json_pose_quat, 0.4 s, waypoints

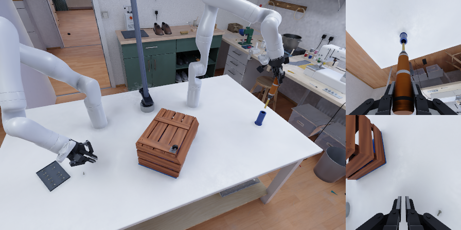R 406 -369 100, 1 56 -83, 46 -74 -50, 8. L 398 654 338, 18 43 -88, -93 38 0, 31. Camera 1016 -216 807, -71 29 -64, 36 93 3
{"right": {"position": [0.406, -0.369, 0.100], "rotation": [0.286, -0.929, -0.224, -0.073], "gripper": 0.008}, "left": {"position": [0.398, 0.654, 0.338], "rotation": [0.200, -0.540, 0.806, 0.135], "gripper": 0.031}}

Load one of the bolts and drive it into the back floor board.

{"right": {"position": [0.400, -0.408, 0.064], "rotation": [0.088, -0.991, -0.100, -0.012], "gripper": 0.009}, "left": {"position": [0.398, 0.654, 0.339], "gripper": 0.001}}
